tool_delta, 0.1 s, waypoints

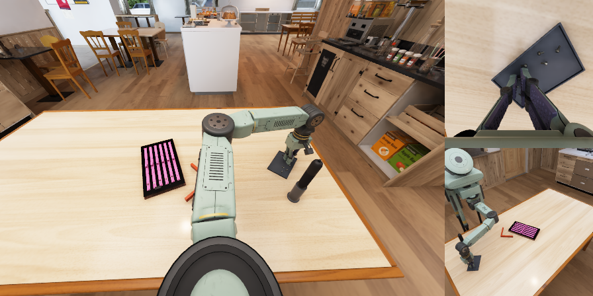R 325 550 472, 0 100 0, -97 0 -22, 6. Base. Head -2 45. Camera 571, 0 71 71, 100 0 0

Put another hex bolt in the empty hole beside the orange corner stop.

R500502494500500500498 B500500500 E499500
